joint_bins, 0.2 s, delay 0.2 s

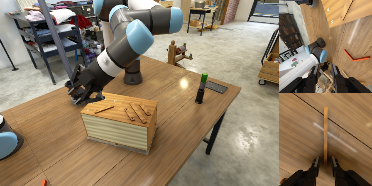R joints -87 -1 144 143 90 -120, 213 -742 34, 0 -1 -100, -55 83 -1, 29. L joints 31 23 72 77 44 -56, 413 -151 330, -56 -50 -66, 76 0 -65, 31. Camera 854 -306 619, -58 58 -57, 72 70 -3

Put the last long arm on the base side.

128 128 128 129 128 128 86 128 128 128 128 128 128 93
